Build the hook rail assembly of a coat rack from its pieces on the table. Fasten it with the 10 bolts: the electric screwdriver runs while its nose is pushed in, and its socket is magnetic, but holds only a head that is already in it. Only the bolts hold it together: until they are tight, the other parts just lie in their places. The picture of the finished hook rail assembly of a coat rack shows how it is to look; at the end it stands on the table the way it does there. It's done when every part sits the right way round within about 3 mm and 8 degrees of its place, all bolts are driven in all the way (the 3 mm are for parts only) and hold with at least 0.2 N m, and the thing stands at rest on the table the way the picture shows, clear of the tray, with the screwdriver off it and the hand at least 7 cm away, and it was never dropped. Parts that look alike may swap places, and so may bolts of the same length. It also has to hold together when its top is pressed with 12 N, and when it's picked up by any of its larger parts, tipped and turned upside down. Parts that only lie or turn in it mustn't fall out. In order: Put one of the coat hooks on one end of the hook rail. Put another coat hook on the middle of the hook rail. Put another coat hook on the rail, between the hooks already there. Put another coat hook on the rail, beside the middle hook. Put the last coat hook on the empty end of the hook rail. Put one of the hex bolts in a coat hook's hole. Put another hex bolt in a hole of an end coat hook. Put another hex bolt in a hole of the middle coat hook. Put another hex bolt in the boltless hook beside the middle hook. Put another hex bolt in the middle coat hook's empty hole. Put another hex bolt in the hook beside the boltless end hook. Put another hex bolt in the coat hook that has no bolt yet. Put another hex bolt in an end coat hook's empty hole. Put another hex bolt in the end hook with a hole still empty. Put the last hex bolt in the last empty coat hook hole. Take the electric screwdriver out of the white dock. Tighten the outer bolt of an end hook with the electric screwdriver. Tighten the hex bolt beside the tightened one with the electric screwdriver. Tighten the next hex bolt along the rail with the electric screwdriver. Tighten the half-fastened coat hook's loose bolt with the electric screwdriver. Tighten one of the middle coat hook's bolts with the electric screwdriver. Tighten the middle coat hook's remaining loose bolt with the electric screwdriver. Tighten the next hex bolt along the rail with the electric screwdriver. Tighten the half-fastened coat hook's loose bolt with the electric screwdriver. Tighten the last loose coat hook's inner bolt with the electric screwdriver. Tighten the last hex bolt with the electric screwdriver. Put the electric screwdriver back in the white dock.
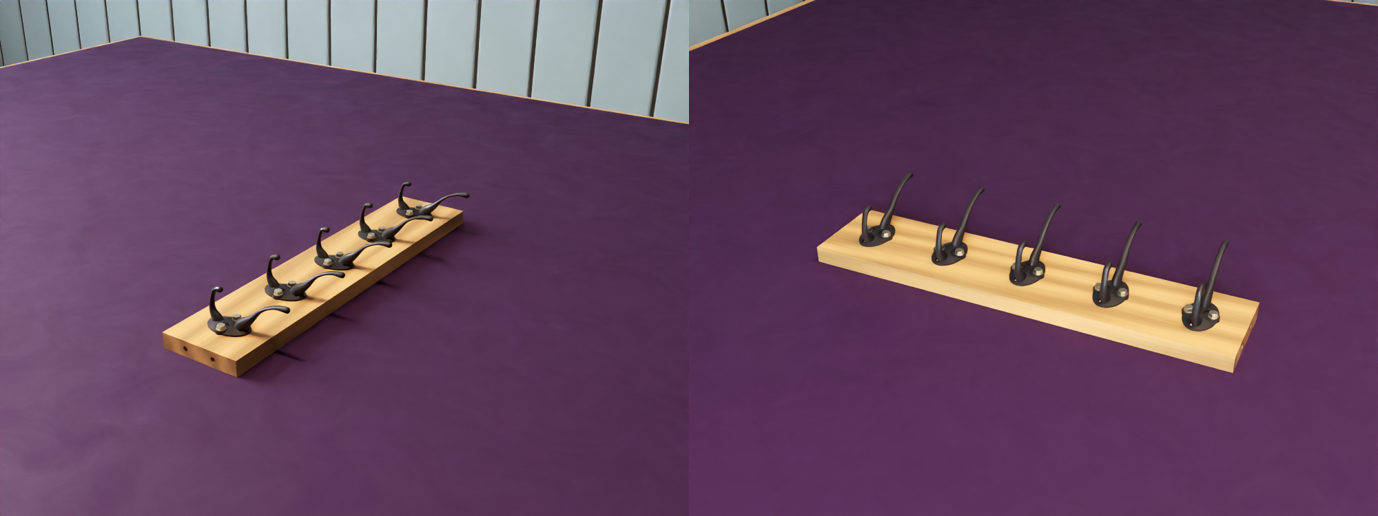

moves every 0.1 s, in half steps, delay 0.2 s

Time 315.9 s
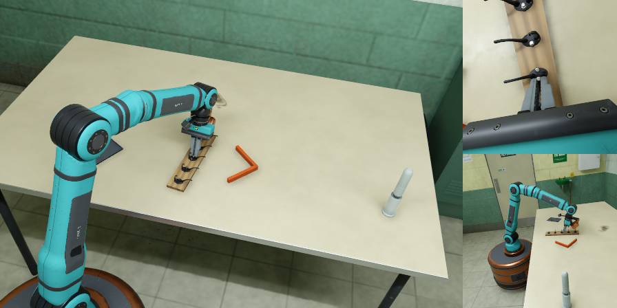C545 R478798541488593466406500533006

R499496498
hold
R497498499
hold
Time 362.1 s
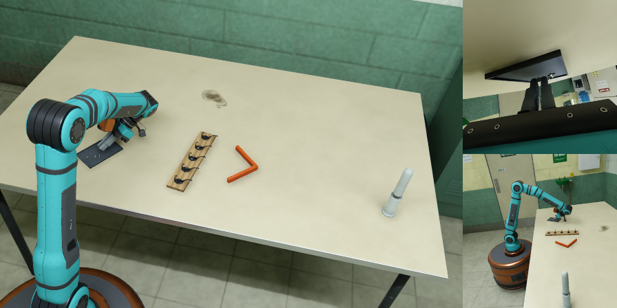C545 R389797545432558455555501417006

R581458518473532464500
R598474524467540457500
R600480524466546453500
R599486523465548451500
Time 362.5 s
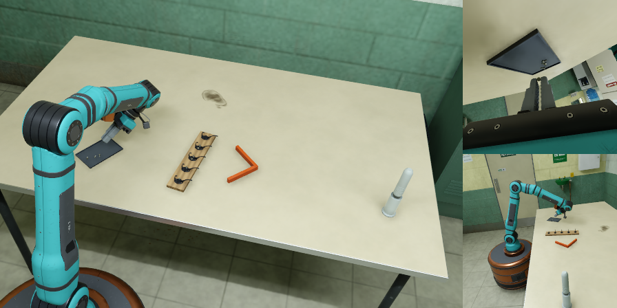C545 R395788547435562456547487413006

R597488521466550449500
R598492521466552449500
R598494522466554449500
R597496522468554449500
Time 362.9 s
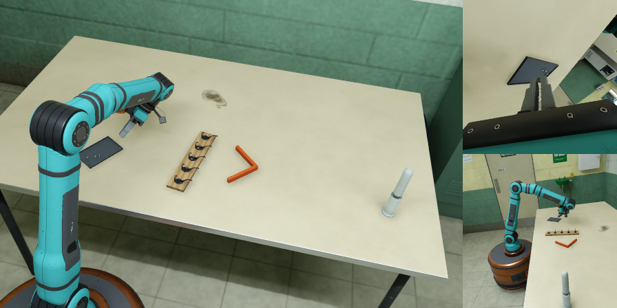C545 R411786551441570459517461409006

R595496523468556449500
R594496520470556448500
R593496519471558448500
R591496519473560448500
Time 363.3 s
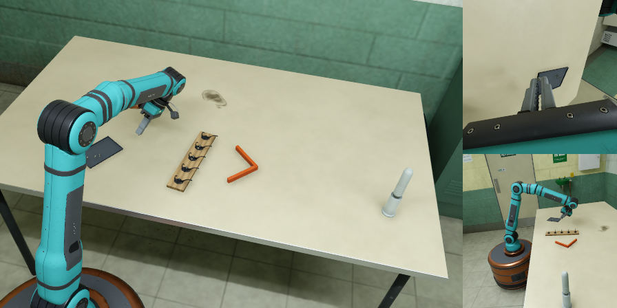C545 R426785555450578462478446419006

R591496519474560450500
R592496521477562449500
R594498522479562450500
R597498523479562450500
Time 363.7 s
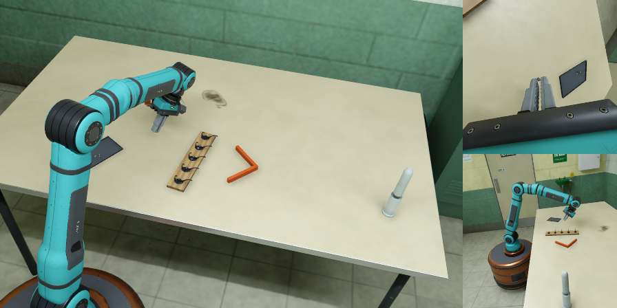C545 R441785558460584464439446442006

R599498523481562451500
R601498524483562452500
R601498525486562452500
R603502524488562455500
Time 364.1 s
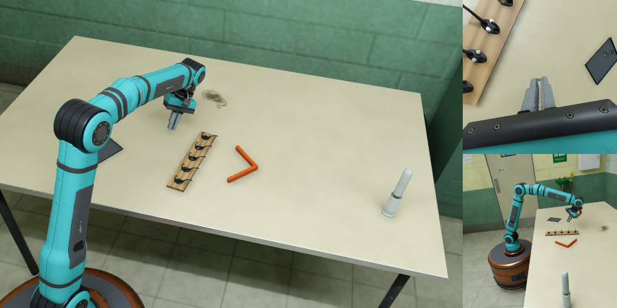C545 R456785562470589465412461474006

R602502524489558457500
R598504525492554462500
R589506521493546469500
R576508517495536474500
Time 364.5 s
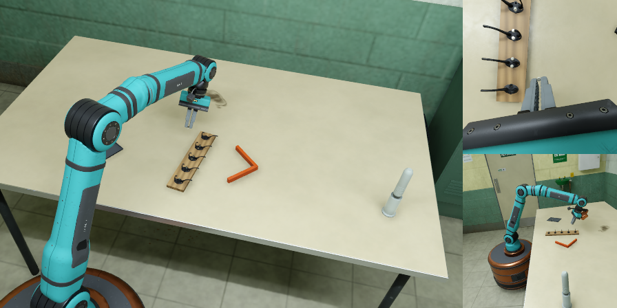C545 R473785566481592466402483509006

R559514512498524482500
R536520508
R518524502
R506528500
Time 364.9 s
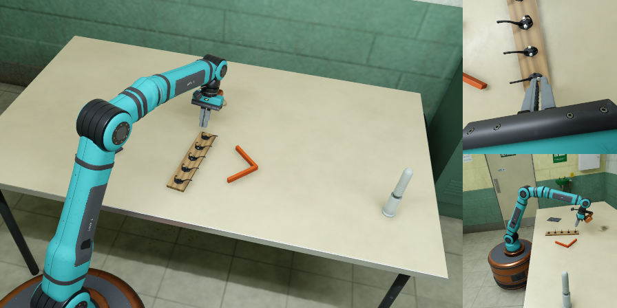C545 R486786569487593467405498531006

R502528499
R502528499
R502522499
R502514499
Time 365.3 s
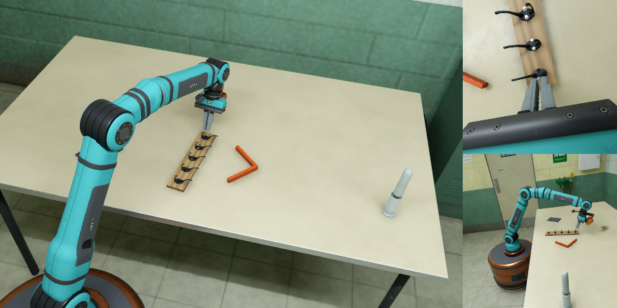C545 R488791570488594467406500533006

hold
R499500498
hold
hold
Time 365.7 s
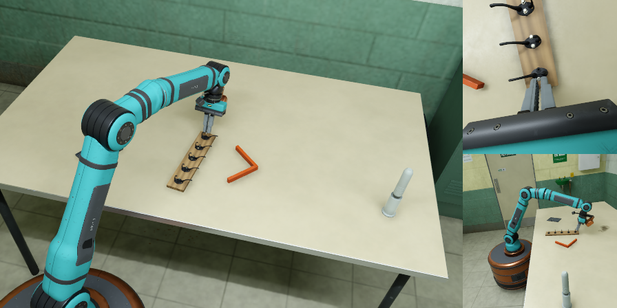C545 R488794570489594467406500533006

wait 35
R499502498
R498508501
R498512501
R498510501
R499508498
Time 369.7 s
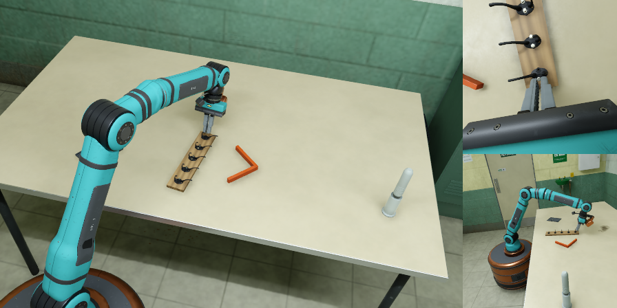C545 R488795570489594467406500533006

R499504498
R499504498
R499502498
R499502498
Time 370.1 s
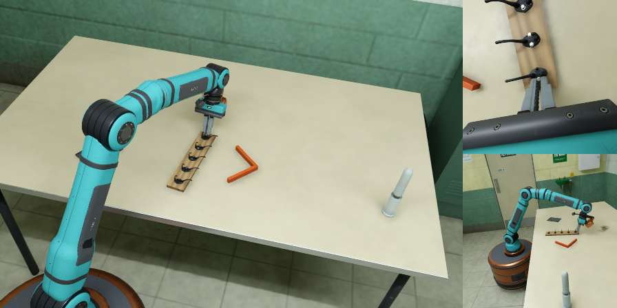C545 R488796570489594467406500533006

R499502498
R499502498
hold
R499500496
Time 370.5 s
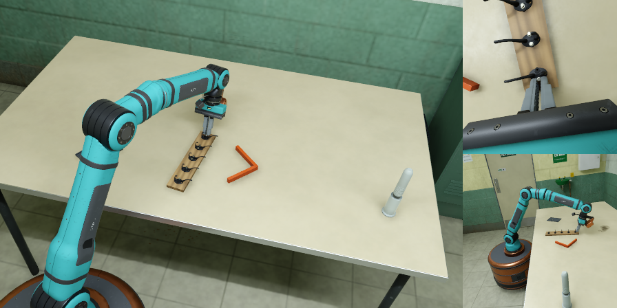C545 R488797570489594467406500533006

R497500499
hold
R497498499
hold
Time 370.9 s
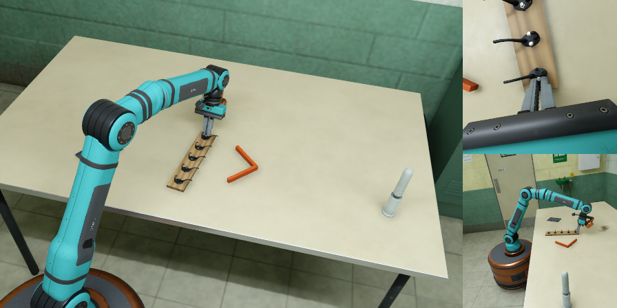C545 R488798570489594467406500533006

hold
hold
hold
hold
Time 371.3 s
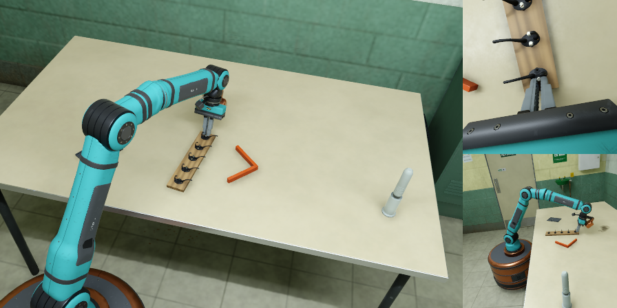C545 R488798570489594467406500533006

hold
hold
hold
hold
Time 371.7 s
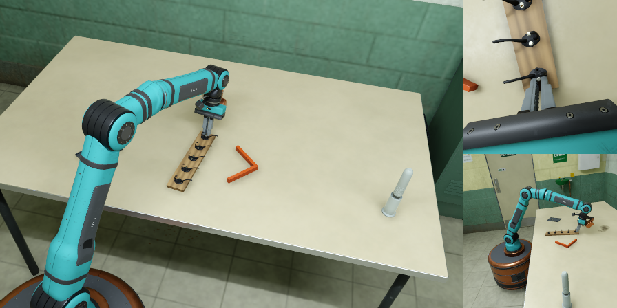C545 R488798570489594467406500533006

hold
hold
R499498498500500500506
hold
